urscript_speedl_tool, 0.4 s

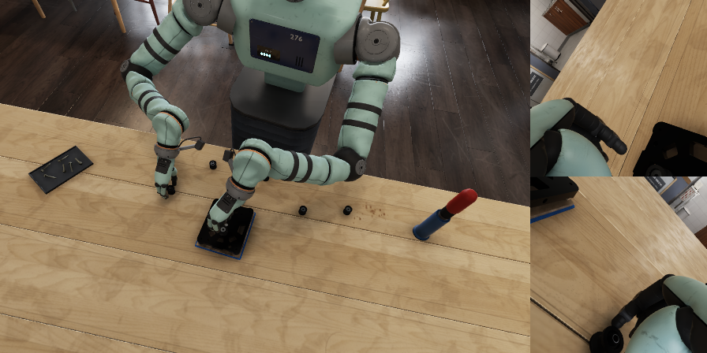R -219 779 447, 0 100 0, -32 0 -95, 20, tips 13 17 105, 13 63 106, 5 37 62. L -56 698 312, 0 100 1, 63 -1 78, 16, tips 12 -19 104, 13 -60 106, 5 -36 62. Base. Camera 1554, 6 84 54, 100 -7 0

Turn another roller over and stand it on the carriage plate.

speedl(in_tool([0.000, 0.000, 0.000, 0.00, 0.00, 0.00]), a=5) # right
rq_move(217) # right
set_thumb([0.000, 0.013, 0.000]) # right
set_index([0.000, -0.015, 0.000]) # right
set_middle([0.000, 0.000, 0.000]) # right
speedl(in_tool([0.000, 0.000, 0.000, 0.00, 0.00, 0.00]), a=5) # left
rq_move(202) # left
set_thumb([0.000, 0.000, 0.000]) # left
set_index([0.000, 0.000, 0.000]) # left
set_middle([0.000, 0.000, 0.000]) # left
set_base([0.000, 0.000, 0.000])
